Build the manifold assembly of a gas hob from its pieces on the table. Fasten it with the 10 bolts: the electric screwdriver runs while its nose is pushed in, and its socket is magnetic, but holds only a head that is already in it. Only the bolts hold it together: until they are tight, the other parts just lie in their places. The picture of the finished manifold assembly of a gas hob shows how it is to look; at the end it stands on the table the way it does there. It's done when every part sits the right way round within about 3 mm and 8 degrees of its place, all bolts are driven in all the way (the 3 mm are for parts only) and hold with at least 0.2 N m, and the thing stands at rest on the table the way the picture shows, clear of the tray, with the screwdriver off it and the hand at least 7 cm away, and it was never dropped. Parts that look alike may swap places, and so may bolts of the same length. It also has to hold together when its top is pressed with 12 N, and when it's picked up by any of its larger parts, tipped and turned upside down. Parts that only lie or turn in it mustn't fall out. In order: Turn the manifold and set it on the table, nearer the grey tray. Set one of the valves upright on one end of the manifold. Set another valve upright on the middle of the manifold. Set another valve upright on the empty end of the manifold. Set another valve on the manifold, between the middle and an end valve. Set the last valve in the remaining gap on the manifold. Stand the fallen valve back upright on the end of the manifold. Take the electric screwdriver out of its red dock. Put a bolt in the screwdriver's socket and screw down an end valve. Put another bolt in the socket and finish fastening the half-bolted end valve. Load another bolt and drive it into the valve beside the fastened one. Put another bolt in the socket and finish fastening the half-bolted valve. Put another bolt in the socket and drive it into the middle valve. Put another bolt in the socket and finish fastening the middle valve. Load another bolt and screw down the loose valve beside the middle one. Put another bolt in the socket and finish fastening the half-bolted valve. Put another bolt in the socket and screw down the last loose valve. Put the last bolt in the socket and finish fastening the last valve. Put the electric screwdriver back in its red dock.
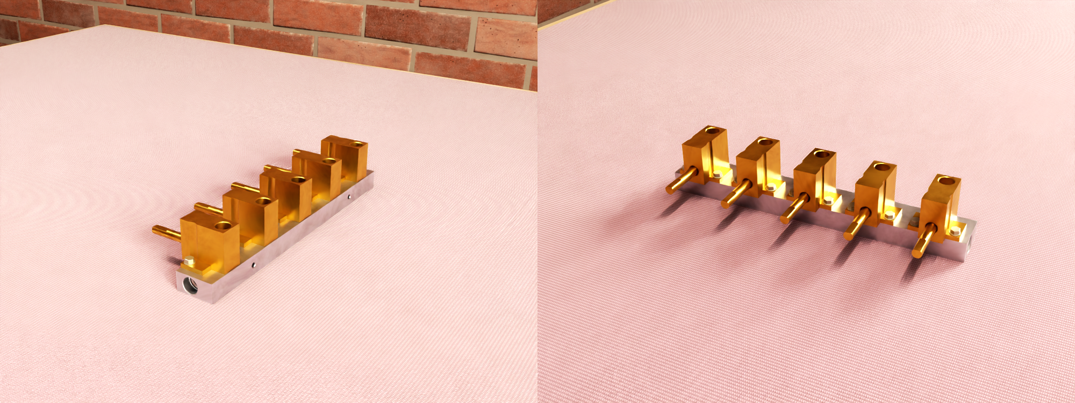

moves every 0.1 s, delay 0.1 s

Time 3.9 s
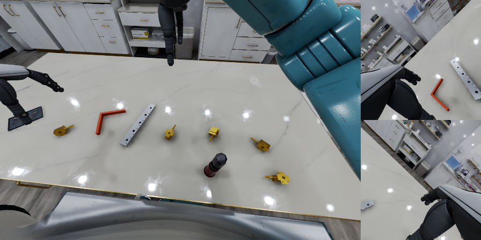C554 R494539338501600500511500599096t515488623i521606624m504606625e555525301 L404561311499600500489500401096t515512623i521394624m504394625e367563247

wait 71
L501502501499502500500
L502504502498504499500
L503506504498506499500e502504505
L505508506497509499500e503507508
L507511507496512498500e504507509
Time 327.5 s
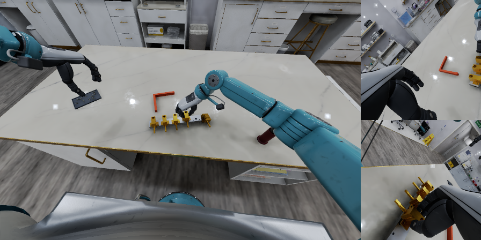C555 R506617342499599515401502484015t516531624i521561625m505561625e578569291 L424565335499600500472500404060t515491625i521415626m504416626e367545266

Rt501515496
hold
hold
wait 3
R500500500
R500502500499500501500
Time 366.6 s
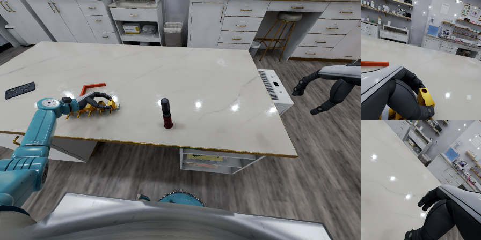C554 R592565314500600500494500600060t515509625i521584626m504584625e633537232 L403620366580559511514499401037t515481624i521429626m505429626e391588270

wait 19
Lt500475494
hold
hold
hold
hold
hold
hold
hold
hold
Lt501475494
hold
hold
hold
hold
hold
hold
hold
hold
hold
L500500500
L500499500
L500498500
L500497501t502475494
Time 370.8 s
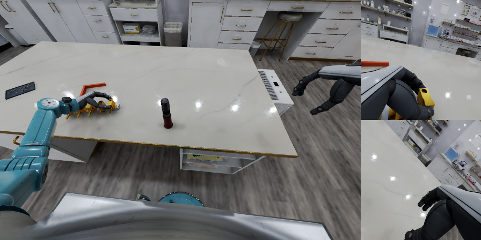C554 R592565314500600500494500600060t515509625i521584626m504584625e633537232 L404620366580559511514499401037t514481624i521429626m505428626e391588269

Lm500509497
hold
hold
Lt504476494
hold
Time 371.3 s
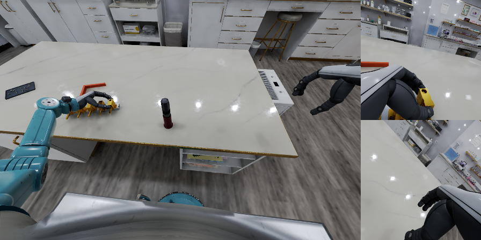C555 R592565314500600500494500600060t515509625i521584626m504584625e633537232 L404620366580559511514499401037t514481624i521429626m504428626e391588270

hold
Lt503475494
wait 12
Lt504475494
hold
hold
Lt503475494
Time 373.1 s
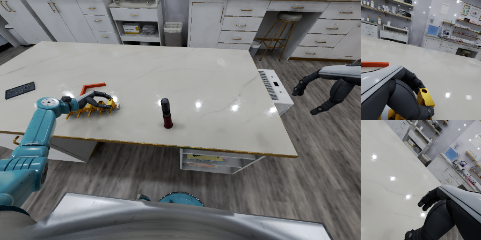C555 R592565314500600500494500600060t515509625i521584626m504584625e633537232 L404619366580559511514499401037t515481624i521429626m504429625e391588270

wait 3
L500500500
L500502500
L500502500
L500502500
hold
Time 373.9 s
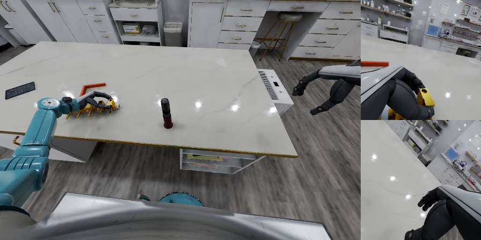C555 R592565314500600500494500600060t515509625i521584626m504584625e633537232 L404620367580559511514499401037t515481624i521429626m504429625e391588270

L500501499
hold
hold
hold
hold
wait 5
